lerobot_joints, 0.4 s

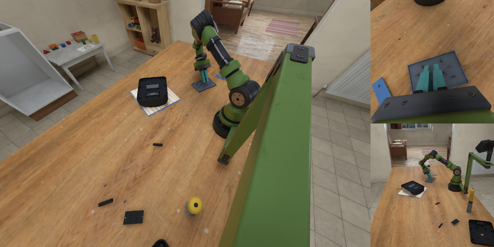R joints 20 56 -37 84 -125 -109 -168, 254 -254 36, -50 40 -77, 62 78 0, 11. Camera 16 436 537, 29 -51 -81, -87 -49 0
{"j1.pos": 19.7, "j2.pos": 55.8, "j3.pos": -36.6, "j4.pos": 83.9, "j5.pos": -125.4, "j6.pos": -108.8, "j7.pos": -167.8, "grip.pos": 12}

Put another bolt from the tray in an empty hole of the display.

{"j1.pos": 19.7, "j2.pos": 57.1, "j3.pos": -36.2, "j4.pos": 83.4, "j5.pos": -125.7, "j6.pos": -107.5, "j7.pos": -168.7, "grip.pos": 11}
